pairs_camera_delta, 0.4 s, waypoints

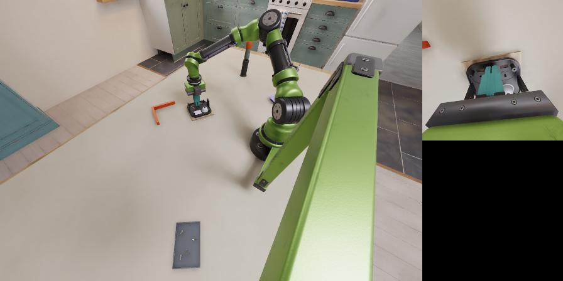R -79 -209 779, 0 59 81, 92 -31 22, 1. Camera 1297, 0 -59 -81

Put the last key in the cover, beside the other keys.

position x=+0 y=+1 z=+2 grip=+15
